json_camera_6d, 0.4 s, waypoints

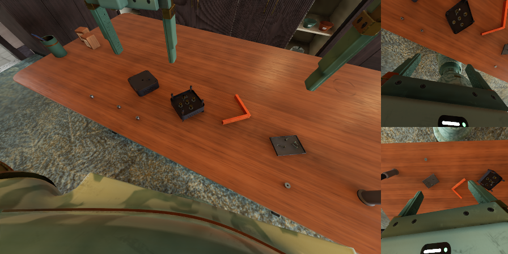R 238 -55 175, 0 49 87, -97 -21 12, 110. L -95 -155 257, 0 50 87, 97 21 -12, 110. Base. Head 14 60. Camera 481, 0 -50 -87
{"right": {"position": [0.238, -0.055, 0.175], "rotation": [-0.243, 0.843, -0.480, -0.970, -0.212, 0.118], "gripper": 0.110}, "left": {"position": [-0.095, -0.155, 0.257], "rotation": [0.242, -0.841, 0.484, 0.970, 0.211, -0.119], "gripper": 0.110}, "base": [0.000, 0.000, 0.000], "head": [0.245, 1.052]}

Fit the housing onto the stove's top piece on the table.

{"right": {"position": [0.238, -0.055, 0.175], "rotation": [-0.243, 0.843, -0.480, -0.970, -0.212, 0.119], "gripper": 0.110}, "left": {"position": [-0.095, -0.155, 0.257], "rotation": [0.242, -0.842, 0.483, 0.970, 0.211, -0.119], "gripper": 0.110}, "base": [0.000, 0.028, -0.174], "head": [0.245, 1.052]}
